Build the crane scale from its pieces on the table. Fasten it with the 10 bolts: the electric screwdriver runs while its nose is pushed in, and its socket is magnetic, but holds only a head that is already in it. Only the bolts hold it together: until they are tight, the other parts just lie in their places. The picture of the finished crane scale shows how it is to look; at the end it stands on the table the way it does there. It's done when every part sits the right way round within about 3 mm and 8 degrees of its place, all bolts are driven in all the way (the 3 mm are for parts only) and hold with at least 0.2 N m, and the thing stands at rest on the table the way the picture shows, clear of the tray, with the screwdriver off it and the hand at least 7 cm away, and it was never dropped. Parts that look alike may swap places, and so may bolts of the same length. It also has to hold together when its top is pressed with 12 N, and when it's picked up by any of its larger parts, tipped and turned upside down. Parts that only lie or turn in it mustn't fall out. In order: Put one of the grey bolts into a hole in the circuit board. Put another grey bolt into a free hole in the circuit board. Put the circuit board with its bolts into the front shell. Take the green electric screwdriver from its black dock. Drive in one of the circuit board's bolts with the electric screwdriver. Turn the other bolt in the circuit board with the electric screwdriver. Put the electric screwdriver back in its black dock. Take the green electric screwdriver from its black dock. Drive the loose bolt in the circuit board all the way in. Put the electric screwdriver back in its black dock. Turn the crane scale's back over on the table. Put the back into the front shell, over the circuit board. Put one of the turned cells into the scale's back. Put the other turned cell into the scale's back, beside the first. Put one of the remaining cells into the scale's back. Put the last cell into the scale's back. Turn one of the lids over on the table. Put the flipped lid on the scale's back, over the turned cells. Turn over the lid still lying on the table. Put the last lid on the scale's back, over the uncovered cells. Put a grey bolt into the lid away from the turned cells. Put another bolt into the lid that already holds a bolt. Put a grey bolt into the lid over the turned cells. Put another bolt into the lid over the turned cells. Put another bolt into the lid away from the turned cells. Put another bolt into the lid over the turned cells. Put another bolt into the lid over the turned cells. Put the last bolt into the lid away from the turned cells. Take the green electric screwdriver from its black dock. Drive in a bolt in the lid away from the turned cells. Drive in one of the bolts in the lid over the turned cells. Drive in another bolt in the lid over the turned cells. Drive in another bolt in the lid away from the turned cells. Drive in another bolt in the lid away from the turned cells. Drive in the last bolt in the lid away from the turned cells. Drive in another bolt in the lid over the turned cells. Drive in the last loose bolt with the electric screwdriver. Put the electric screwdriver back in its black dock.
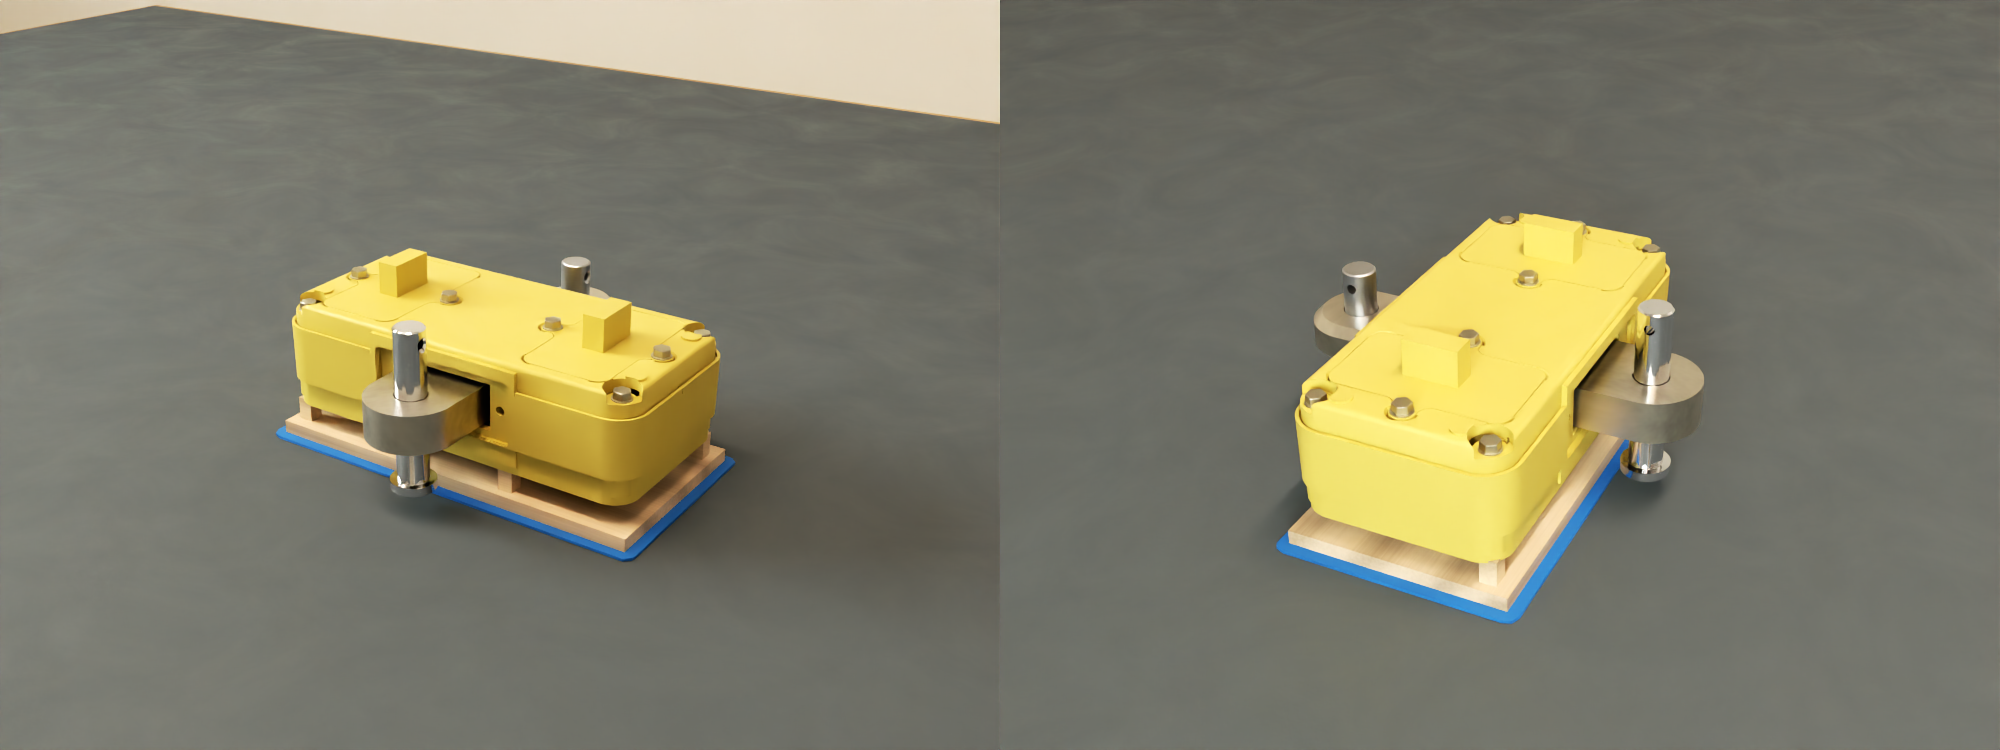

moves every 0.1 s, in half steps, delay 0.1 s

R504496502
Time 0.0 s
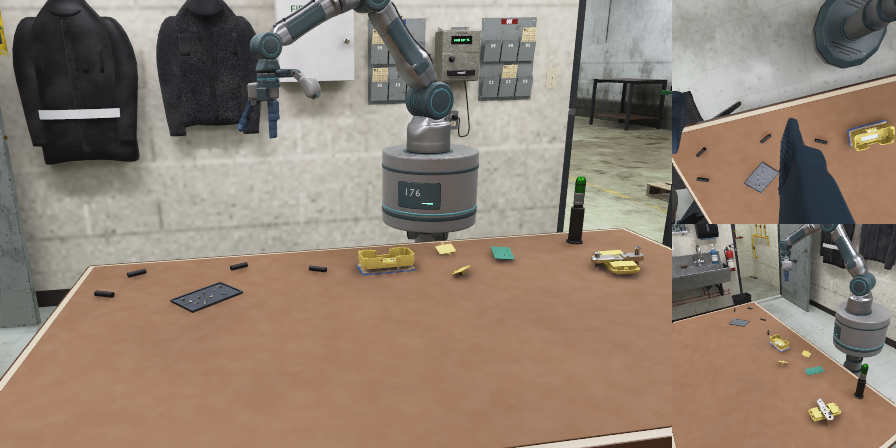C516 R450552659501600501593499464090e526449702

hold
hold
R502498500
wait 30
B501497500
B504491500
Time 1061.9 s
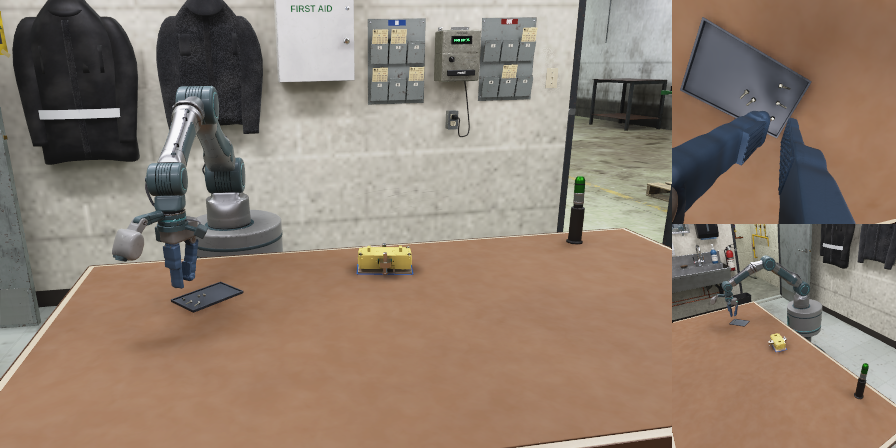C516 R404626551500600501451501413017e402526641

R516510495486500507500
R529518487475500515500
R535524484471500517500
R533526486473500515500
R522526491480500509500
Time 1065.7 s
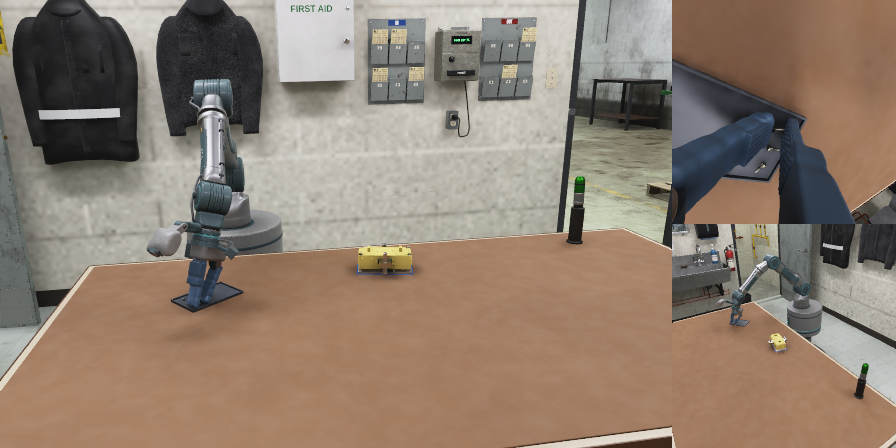C516 R412637547482594469454465418013e412522645

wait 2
R498502502
R498506502
R498512502
R496516502
R496518502500500500500
hold
R496518502500500500496
hold
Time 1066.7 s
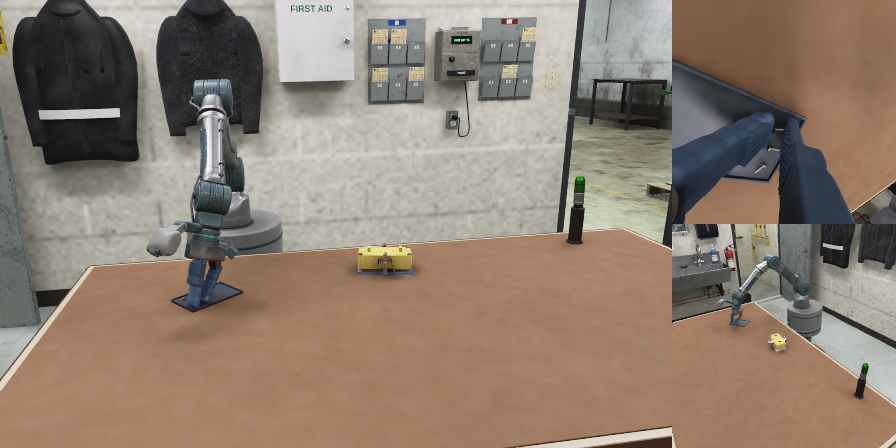C516 R412637547483593469454464419013e412522645

hold
hold
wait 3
R496518502502500500496
R496518502502500500509
hold
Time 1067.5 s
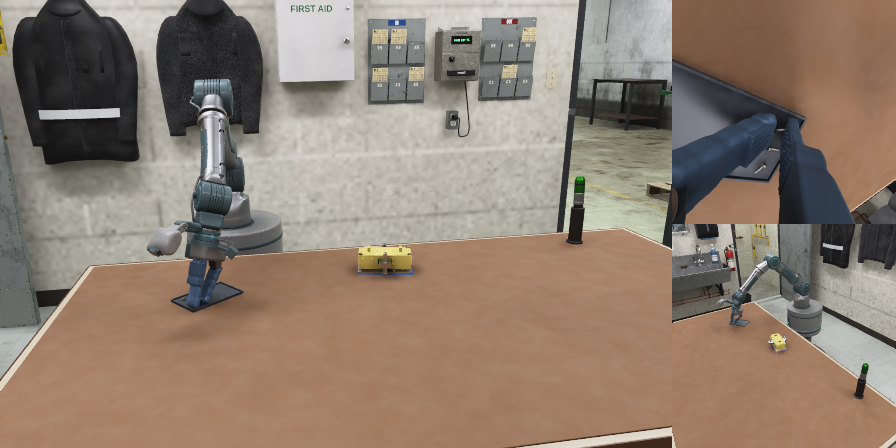C516 R412637547482593468454463419010e412522645

hold
hold
hold
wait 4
R496518500508500496500
R496516500519500489500
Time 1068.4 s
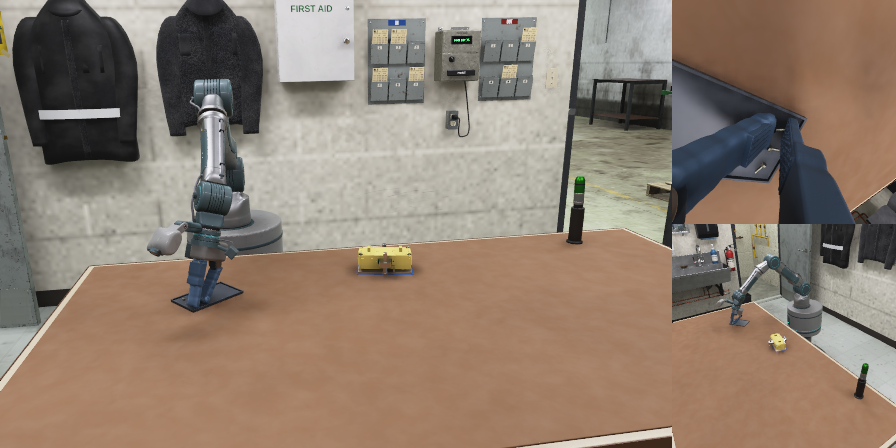C516 R412637547482593468454463419011e412522645

R496514500527500485500
R498514500529500485500
R498514500529500485500
R498514500527502485500
R498514500527502485500
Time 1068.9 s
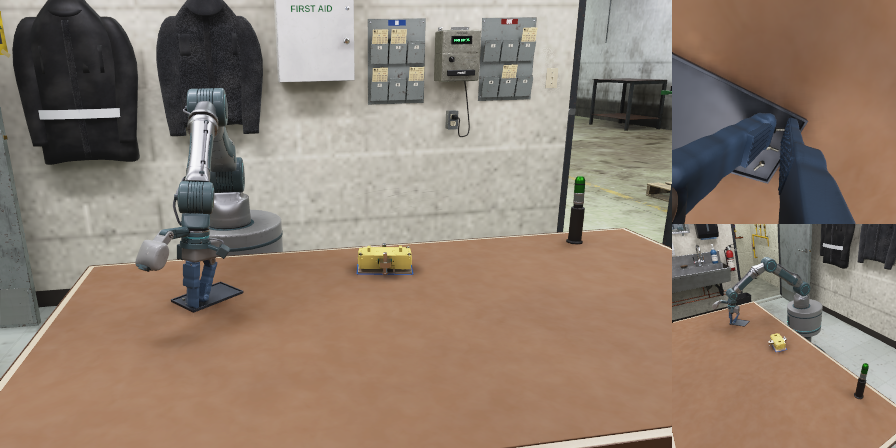C516 R413637547494599489452487413011e408529639

R498514502527500485500
R498514502527500485500
R498514502527500485490
R498514502521500489500
hold
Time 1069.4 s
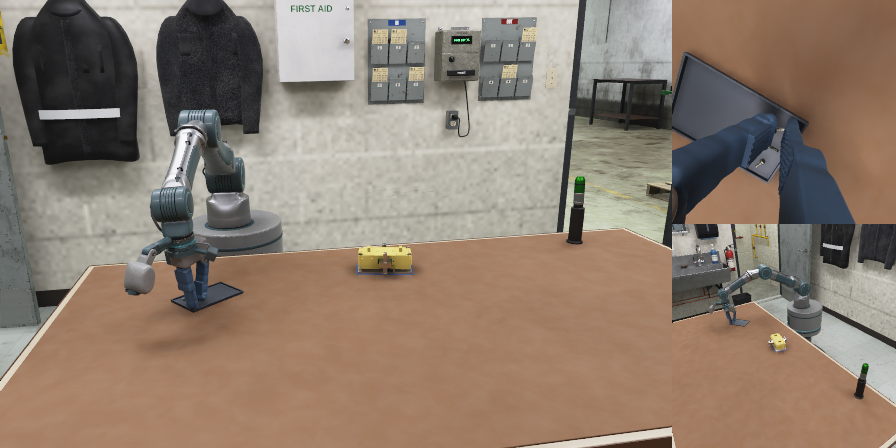C516 R413637547508599514452516414010e404543629

R498516502502500498500
hold
R500498502
hold
hold
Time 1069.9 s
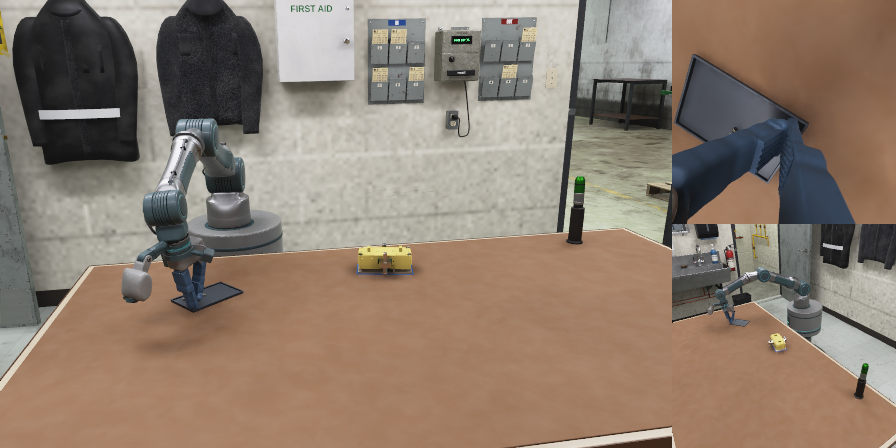C516 R413636547511598519452521415000e403547627

hold
hold
hold
R496500500
R496504500506500496500
R494506500508500494500
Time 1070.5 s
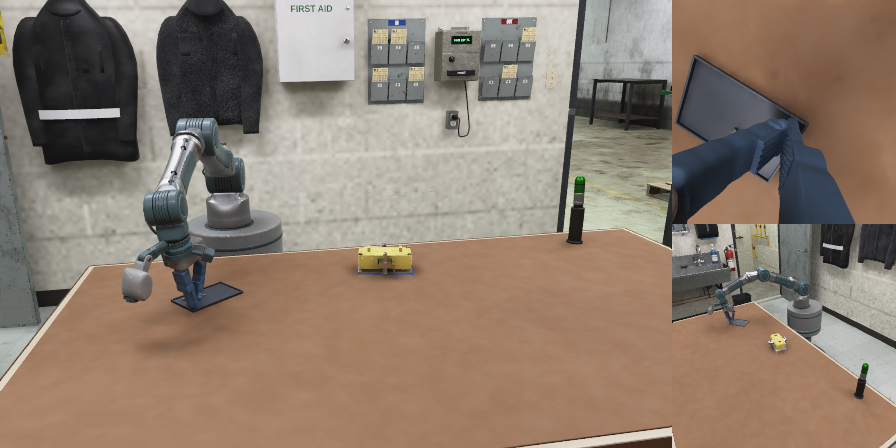C516 R413636547511598519452522415000e403546627

hold
hold
R496506500500500500500
hold
hold
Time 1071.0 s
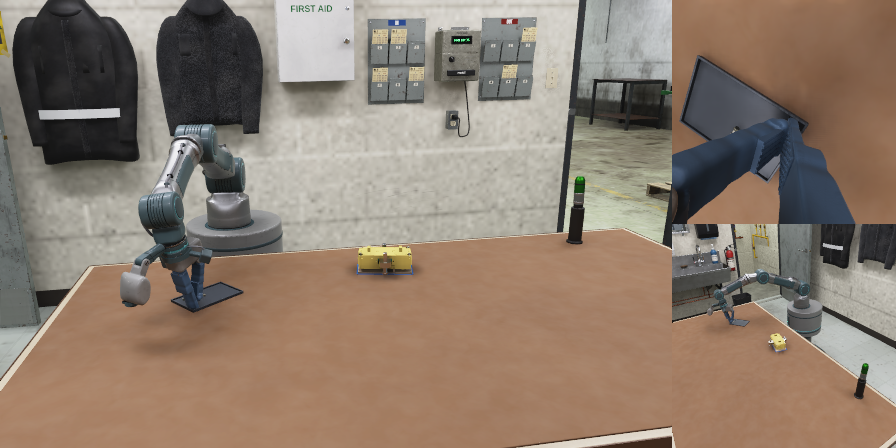C516 R413636547513597523453526416000e403551625

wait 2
R498502502
R498500502
R498498502
hold
R496496502498500500500
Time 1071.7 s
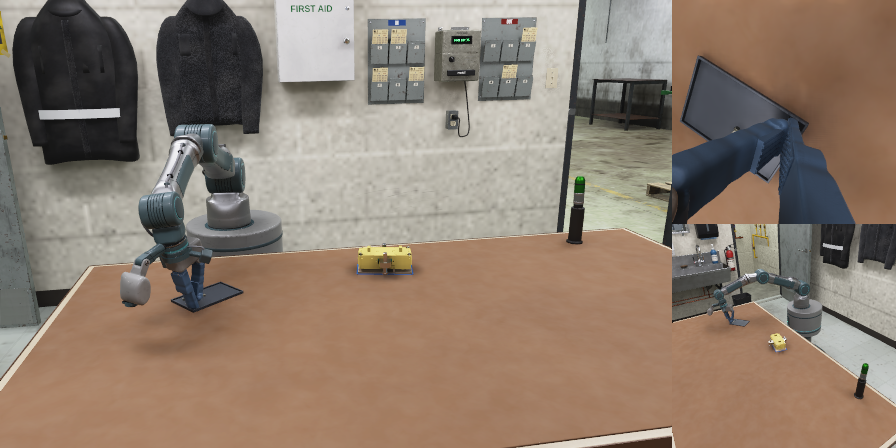C516 R413636547513597523452526416000e403550625

R496496500496500502500
hold
R496494500496500502500
R496494498496500502500
R496494496
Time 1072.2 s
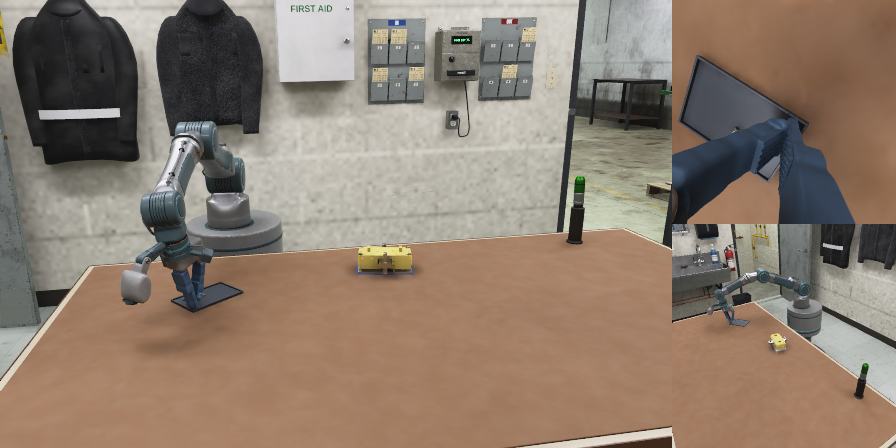C516 R413636547512597521452524415000e403549626

R496494496
R494494496498500500500
R494492496496500502500
R494490496494500504500
R496490500490500505500
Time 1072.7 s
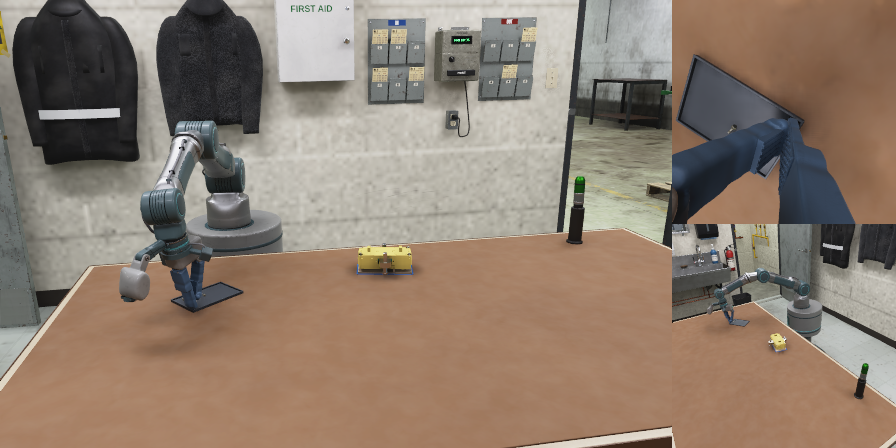C516 R412635546510598519452521415000e403548626

R498484502486500507514
R500478504482500509509
R500480504484500509500
R500486504
hold
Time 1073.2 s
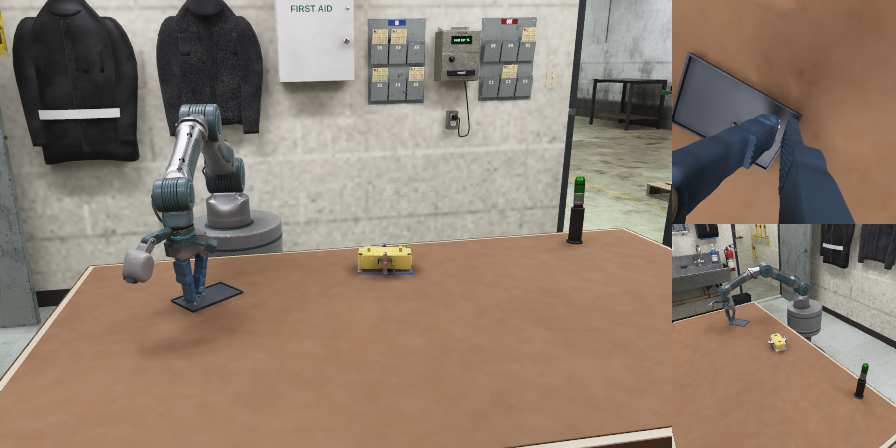C516 R412632546504600507451508413008e405538632

hold
hold
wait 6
R498494502
R500482502
R500464502
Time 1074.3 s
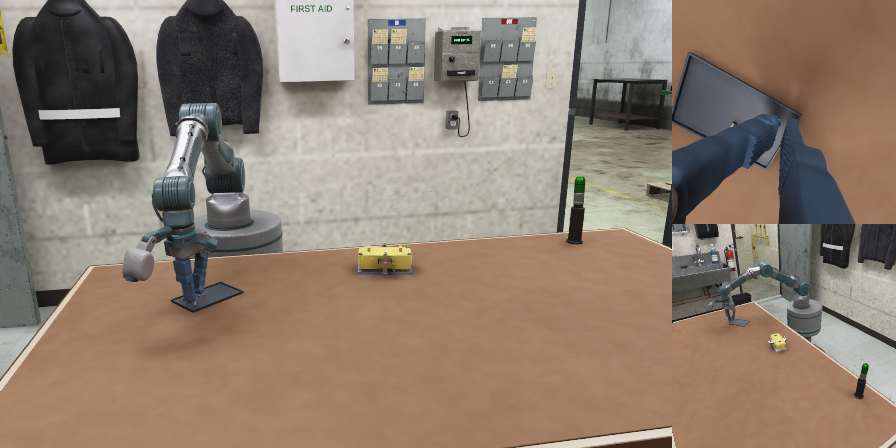C516 R412631546503600507451507413008e405537633

R500442504500498500500
R500430504500490504500
R498432504503478510500
R496446506509462516500
R492470506513446525500
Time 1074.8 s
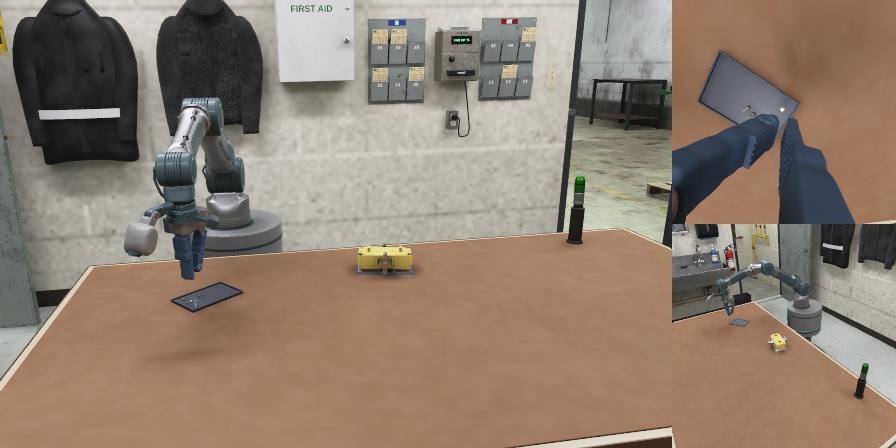C516 R412616546498600508460507408008e406534635

R492488506514432531500
R492496506516426535500
R492496506520424535500
R492494506524426533500
R490496503526426531504
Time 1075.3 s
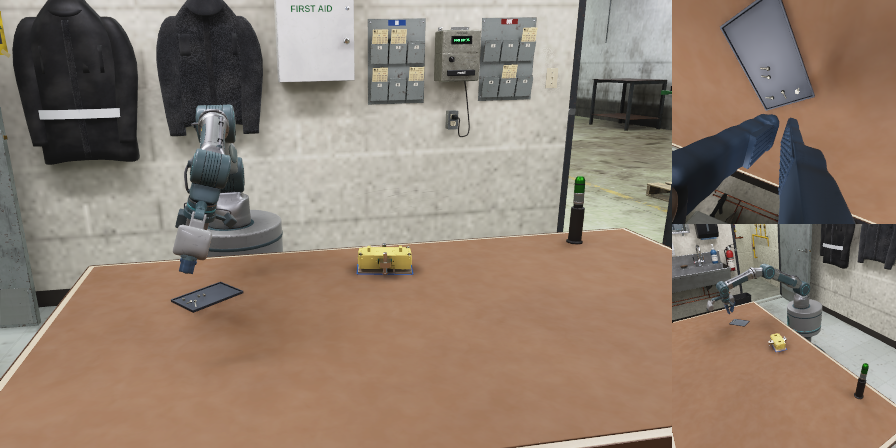C516 R410614547468594511513516402008e415538633

R490496503528428531500
R494494502530428532508
R494494502534428532500
R494494502536430532500
R494492502536432534500
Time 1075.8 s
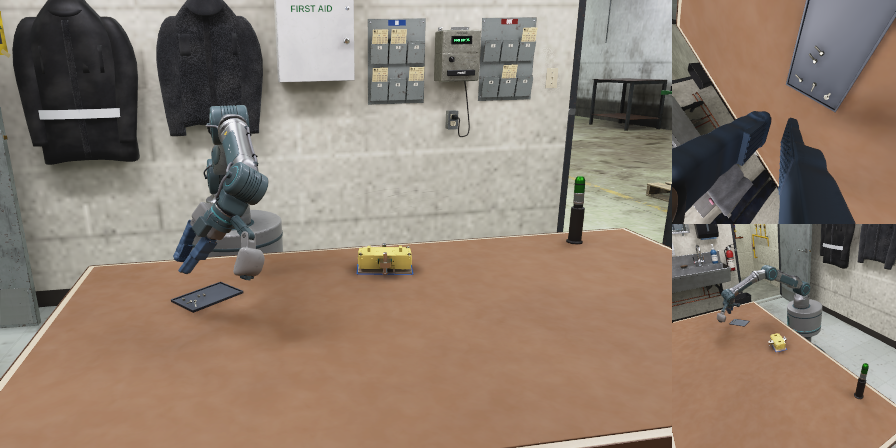C516 R408613547436576502563554444016e424539635

R494492502538434534500
R496492502540434534500
R496492500542436534500
R498492500544438536500
R498494500544438536500
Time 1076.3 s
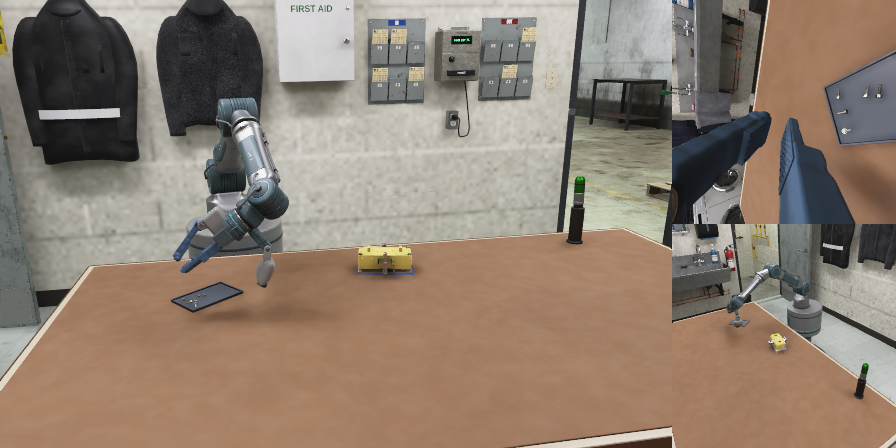C516 R407612547420556481556582508016e429534639

R500494500544440538500
R500492500544440540500
R500494498544442542500
R500494498544442542500
R500494498544442544500
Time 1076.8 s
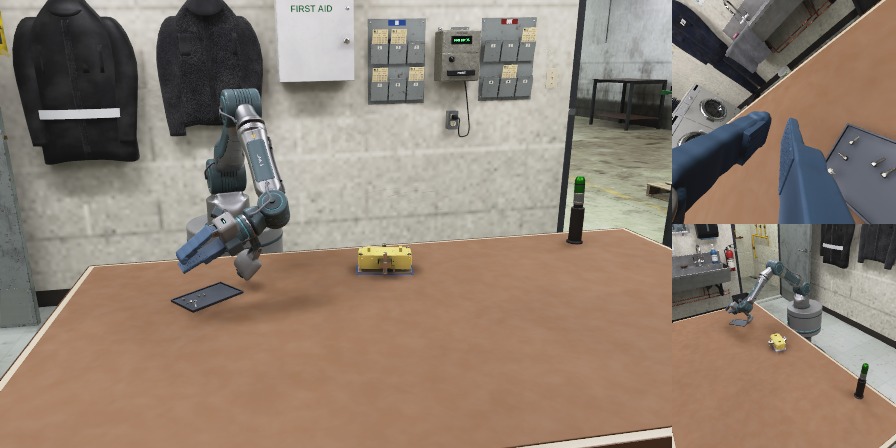C516 R407611546419539456504579562016e431529644

R500494500544444546500
R502494500542446548500
R502496498540446548500
R502496498538446548500
R502498500536448548500
